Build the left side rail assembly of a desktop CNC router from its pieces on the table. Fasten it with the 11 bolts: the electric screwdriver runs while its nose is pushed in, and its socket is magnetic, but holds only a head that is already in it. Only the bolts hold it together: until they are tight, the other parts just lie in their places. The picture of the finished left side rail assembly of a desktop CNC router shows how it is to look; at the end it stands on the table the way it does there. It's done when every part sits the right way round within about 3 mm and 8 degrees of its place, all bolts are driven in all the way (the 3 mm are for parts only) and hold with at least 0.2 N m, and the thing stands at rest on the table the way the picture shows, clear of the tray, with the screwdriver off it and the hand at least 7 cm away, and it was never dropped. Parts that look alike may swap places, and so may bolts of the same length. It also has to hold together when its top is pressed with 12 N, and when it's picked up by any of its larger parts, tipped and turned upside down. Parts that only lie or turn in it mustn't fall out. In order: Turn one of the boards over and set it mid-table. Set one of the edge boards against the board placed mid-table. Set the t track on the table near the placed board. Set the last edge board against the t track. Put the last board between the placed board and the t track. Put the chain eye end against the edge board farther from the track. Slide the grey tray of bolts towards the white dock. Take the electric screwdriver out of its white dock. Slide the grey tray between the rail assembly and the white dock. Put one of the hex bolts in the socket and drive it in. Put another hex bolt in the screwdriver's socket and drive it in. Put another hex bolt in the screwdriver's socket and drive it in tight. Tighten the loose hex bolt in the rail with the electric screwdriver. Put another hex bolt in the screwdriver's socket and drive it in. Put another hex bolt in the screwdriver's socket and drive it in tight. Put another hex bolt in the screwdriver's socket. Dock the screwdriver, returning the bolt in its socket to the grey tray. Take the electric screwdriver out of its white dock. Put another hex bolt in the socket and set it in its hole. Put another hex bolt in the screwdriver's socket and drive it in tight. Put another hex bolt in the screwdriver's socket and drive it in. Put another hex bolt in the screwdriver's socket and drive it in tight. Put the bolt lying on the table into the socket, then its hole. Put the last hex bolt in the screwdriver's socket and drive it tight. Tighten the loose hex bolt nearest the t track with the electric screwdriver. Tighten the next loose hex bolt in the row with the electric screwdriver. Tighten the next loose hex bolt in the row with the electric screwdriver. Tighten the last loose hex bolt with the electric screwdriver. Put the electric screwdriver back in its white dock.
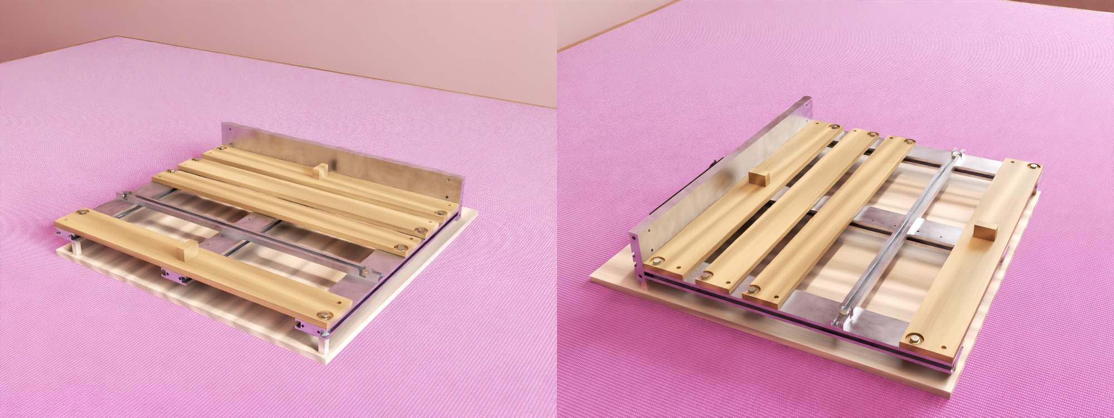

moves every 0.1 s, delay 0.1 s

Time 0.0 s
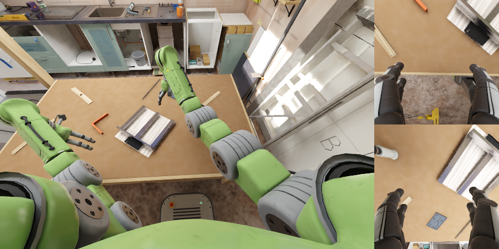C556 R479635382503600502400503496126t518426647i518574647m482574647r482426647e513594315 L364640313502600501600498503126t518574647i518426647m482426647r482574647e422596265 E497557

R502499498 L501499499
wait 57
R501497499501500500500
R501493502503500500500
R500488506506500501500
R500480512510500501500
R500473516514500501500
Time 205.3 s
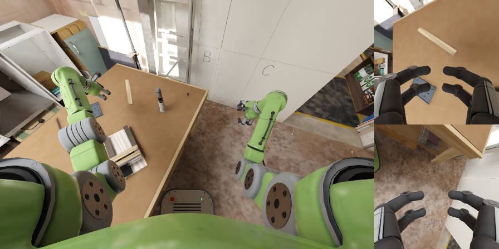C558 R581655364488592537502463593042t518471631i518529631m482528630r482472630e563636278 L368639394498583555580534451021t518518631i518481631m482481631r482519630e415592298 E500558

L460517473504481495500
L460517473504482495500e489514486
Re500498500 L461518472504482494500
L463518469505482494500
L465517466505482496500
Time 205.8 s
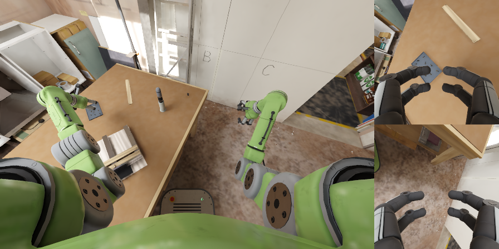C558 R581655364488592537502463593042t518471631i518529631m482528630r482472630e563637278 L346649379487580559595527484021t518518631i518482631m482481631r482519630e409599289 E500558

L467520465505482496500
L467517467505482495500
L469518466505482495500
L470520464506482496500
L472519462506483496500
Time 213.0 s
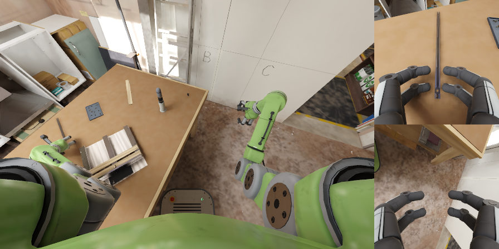C558 R581655364488592537502463593042t518471631i518529631m482528630r482472630e563636278 L308686331456570556578499563021t518518631i518482631m482481631r482519630e400614268 E500558

L501501499i500505500m500505500
L502501498i500505500m500505500r500495500
L502500498t500497500i500505500m500505500r500495500
L502500498t500497500i500505500m500505500r500495500
L502501498t500497500i500505500m500505500r500495500
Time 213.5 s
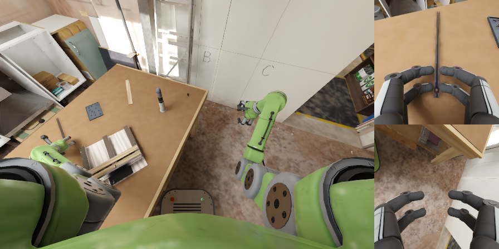C558 R581655364488592537503463593042t518471631i518529631m482528630r482472630e563636278 L308687331456570556578499563007t518512631i518488631m482488631r482512631e400615268 E500558

Lt500496500i500505500m500501500r500501500
L501501497t500496500i500505500m500499500r500501500
Lt500496500
Lt500500499i500501499m500502499r500497499
Lt500499497i500504496m500506497r500494497
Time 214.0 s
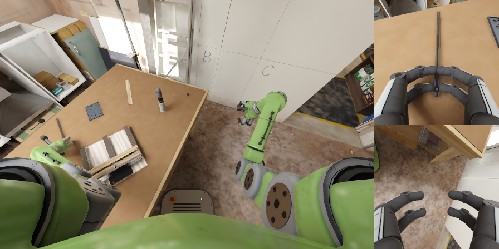C558 R581655364488592537503463593042t518471631i518529631m482528630r482472630e563636278 L308687330456570556578499563000t518508631i518494630m482489630r482512630e400615268 E500558

Lt500496496i500507495m500509496r500491496
L501501498t500495496i500509495m500510495r500490495
Li500508496
Lm500509495
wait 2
L502501497499500500500
L504501495
L506501491498500499500
L509502485497500497500
L511502479496500496500
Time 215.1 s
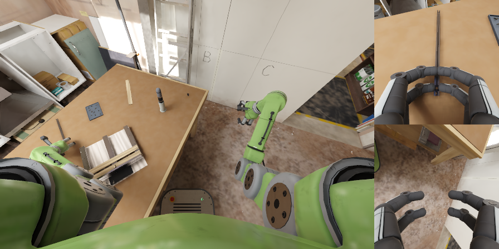C558 R581655364488592537502463593042t518471631i518529631m482528630r482472630e563636278 L309687328456571555578500563000t518507629i518496629m482490630r482512631e402615267 E500558

L513502475496500496500
L514502473496500496500
L514502473495500496500
L513502473495500496500
L513502473496500496500
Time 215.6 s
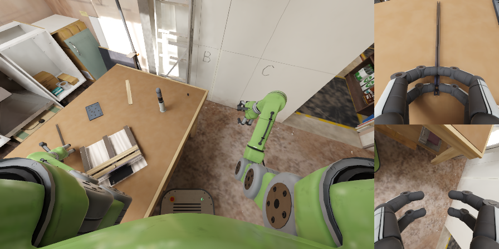C558 R581655364488592537503463593042t518471631i518529631m482528630r482472630e563636278 L315687316461578549578499563000t518507629i518496629m482490630r482512631e408616261 E500558

L514502473496500496500
L514502473495501496500
L514502473495501496500
L513502472496500496500
L513502473496500496500
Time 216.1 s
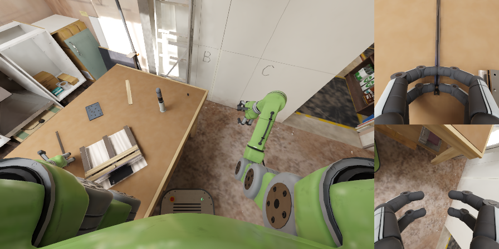C558 R581655364488592537503463593042t518471631i518529631m482528630r482472630e563636278 L322687302466584543578499562000t518507629i518496629m482490630r482512631e414616256 E500558

L514502473495500496500
L514502473495500496500
L513502472495500496500
L513502473495500496500
L514502473495500496500
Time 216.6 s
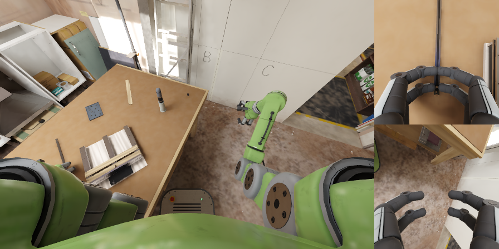C558 R580655364488592537503463593042t518471631i518529631m482528630r482472630e562636278 L329687288472589536578499563000t518507629i518496629m482490630r482512631e419616252 E500558

L514502473496500496500
L512502475496500496500
L510502479497500496500
L507501485497500497500
L505501491i500506496
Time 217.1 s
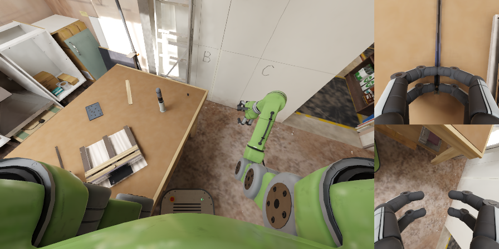C557 R580655364488592537503463593042t518471631i518529631m482528630r482472630e562636278 L335687275478593529578499563000t518507629i518496629m482490630r482512631e423615249 E500558

L503501495t500501499i500500498m500503497r500495497
Lt500508501i500491500m500496499r500503499
L501502498t500511502i500486501m500492500r500507500
L500501499t500509501m500491501r500508501
Lm500494501
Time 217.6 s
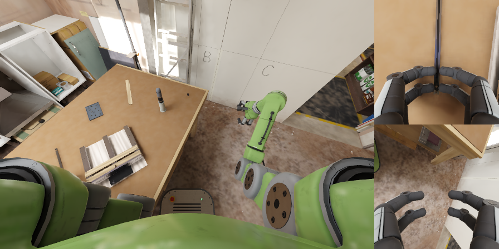C558 R581655364488592537503463593042t518471631i518529631m482528630r482472630e563636278 L336688273479594528578499563009t518514630i518489629m482487629r482513629e424615248 E500558

Li500497501m500496501r500504501
L500501499m500497501r500503501
Lr500503501
hold
hold
Lm500498502r500502502
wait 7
Lr500502502
hold
hold
Lm500498502
hold
Lr500503502
hold
Lm500497502
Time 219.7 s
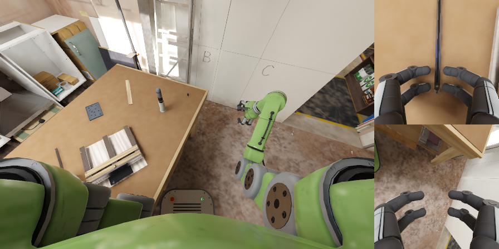C557 R580655364488592537503463593042t518471631i518529631m482528630r482472630e562636278 L336688273479594528578499563021t518518630i518481631m482481631r482519631e423615249 E500558

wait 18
Lm500496501
hold
hold
hold
Lm500498501
hold
L501500500m500499501
L501497501
L497492505500500499500m500500501
L491487510499500499500m500502500r500501500
L483484519496500498500m500502499r500498499
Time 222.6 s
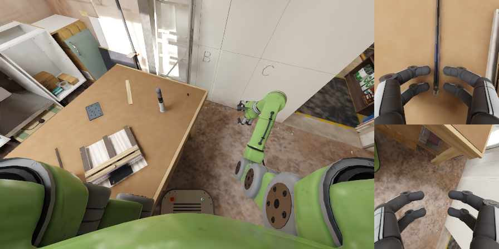C557 R581655364488592537503463593042t518471631i518529631m482528630r482472630e563636278 L335686275480594527578499563021t518518630i518481631m482479632r482521632e423614249 E500558

L477485528494500495500m500502499
L472487533494500494500r500498499
L471490534494500495500e454483525
Re500500500 L477492528495500496500
L484492519497500498500e475492516
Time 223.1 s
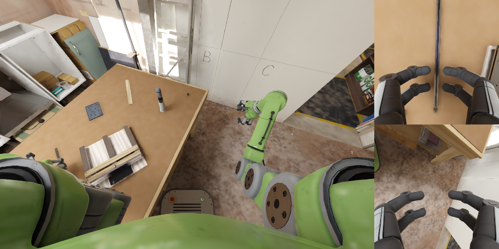C558 R581654364488592537502463593042t518471631i518529631m482528630r482472630e563635278 L323679290488598517578498563021t518518630i518481631m482481631r482519631e404605259 E500558

Re500498499 L492493509
L499497502500500500500e497503503
hold
hold
hold
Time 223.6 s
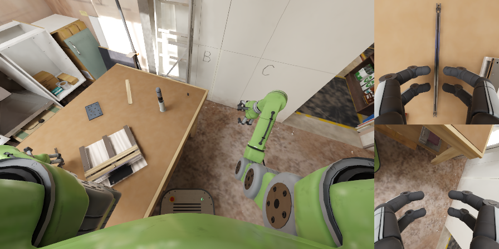C557 R581654364488592537503463593042t518471631i518529631m482528630r482472630e563636278 L319677294490598515578498563021t518518630i518481631m482481631r482519631e397603263 E500558

hold
hold
hold
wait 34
L501499499
L501500499
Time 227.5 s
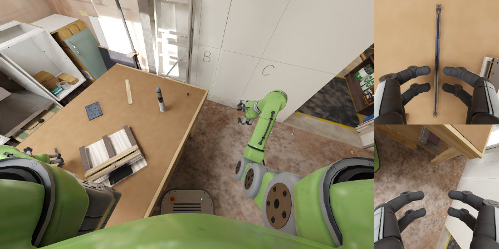C558 R581654364488592537502463593042t518471631i518529631m482528630r482472630e563636278 L319677294490598515578498563021t518518630i518481631m482481631r482519631e397603263 E500558

L500503500
L499507501
L499511501
L498513502
L498514502
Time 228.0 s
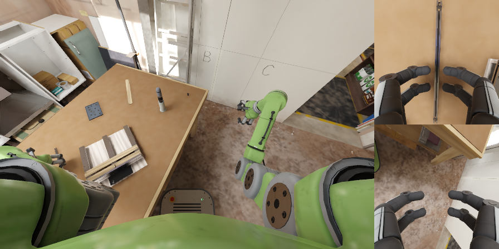C558 R581654364488592537502463593042t518471631i518529631m482528630r482472630e563636278 L318681295490598515578498563021t518518630i518481631m482481631r482519631e396604264 E500558

L498512502500501501500
L500510501
L501507501e500507501
Re499497499 L501504500
Le500505500
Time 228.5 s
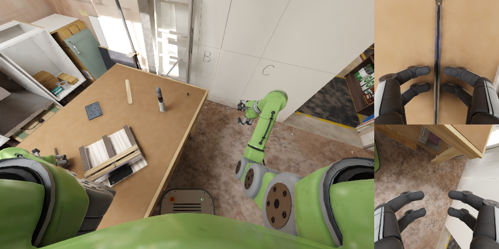C558 R581654364488592537503463593042t518471631i518529631m482528630r482472630e563636278 L318687296490598515578499562021t518518630i518481631m482481631r482519631e394606265 E500558

L500500499
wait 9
Lm500499501
hold
hold
hold
hold
hold
hold
hold
Lr500501501
hold
hold
Lm500499501
hold
L501499500t500496501i500504500m500503501r500496501
Lt500495500i500505500m500505500r500495500
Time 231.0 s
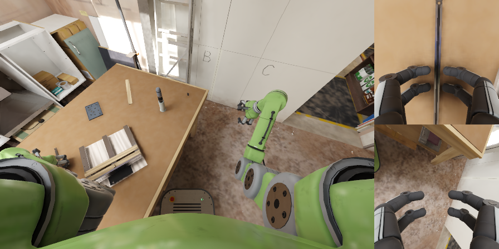C558 R581654364488592537503463593042t518471631i518529631m482528630r482472630e563636278 L317687296490598515578499562021t518518630i518481631m482482631r482519631e394607265 E500558

Li500505500r500495500
Lt500497500i500505500m500506500r500495500
L500499499t500497500i500505500m500505500r500495500
Lt500497500i500505500m500505500r500495500
Lt500496500i500505500m500501500r500500499
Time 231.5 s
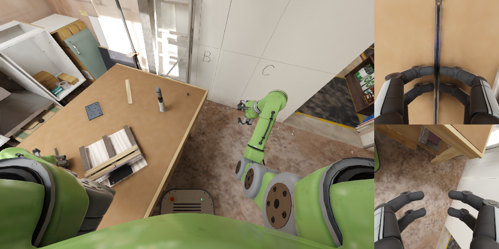C558 R581654364488592537503463593042t518471631i518529631m482528630r482472630e563636278 L317687296490598515578499562007t518512631i518489631m482488631r482512631e394607265 E500558

Lt500496500i500505500r500500499
Lt500496500i500505500
Lt500496500
Lt500500499i500501499m500502499
Lt500499498i500504497m500505498r500496498
Lt500498497i500505496m500506497r500494497
Li500505497m500506497
Lr500495498
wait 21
L501498499
L501495499
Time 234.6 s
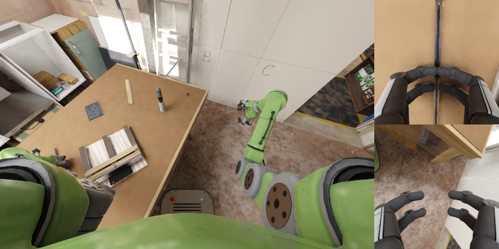C558 R581654364488592537502463593042t518471631i518529631m482528630r482472630e563636278 L317687296490598515578499562000t518507630i518495630m482490630r482512630e394607265 E500558

L501491499t500497499i500505498m500506497r500494498
L501487500i500506497m500506497r500493497
L502485500500501500500t500496498i500507496m500507496r500493496
L504482501500504500500m500508495r500492495
L510477504500510499500t500495497i500508495m500509495r500491495
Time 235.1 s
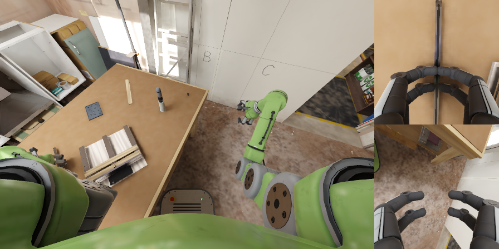C558 R581654364488592537502463593042t518471631i518529631m482528630r482472630e563636278 L318683296489598515579499562000t518507630i518496630m482490631r482512631e395606264 E500558

L517472509500517499500
L525467512500525500500
L532465515500531500500
L538471517500533499500
L543480518500534499500
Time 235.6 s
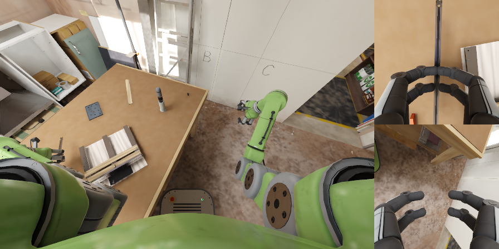C558 R581654364488592537502463593042t518471631i518529631m482528630r482472630e563636278 L327667302495598518596500529000t518507630i518496630m482490631r482511630e403604264 E500558

L548491519500534499500
L551498519500533498500
L552501520500533498500
L550501522500533499500
L548504522500533499500e518508505
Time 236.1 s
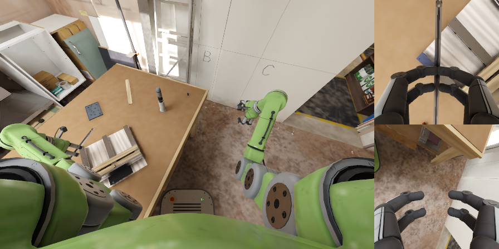C558 R581654364488592537503463593042t518471631i518529631m482528630r482472630e563636278 L351662313506598517595500469000t518507630i518496630m482490631r482511630e416605264 E500558

L546509521500533498500
L542514519500531498500
L537518518500527499500
L527520512500519499500
L516519505500511499500
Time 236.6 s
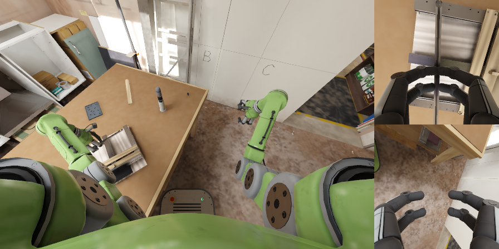C558 R580653364488592537502463593042t518471631i518529631m482528630r482472630e563636279 L374667325515598510562499422000t518507630i518496630m482490631r482511630e425609267 E500558

L507513501501505499500
L501508499
L499503499500500500500
L500500499
hold
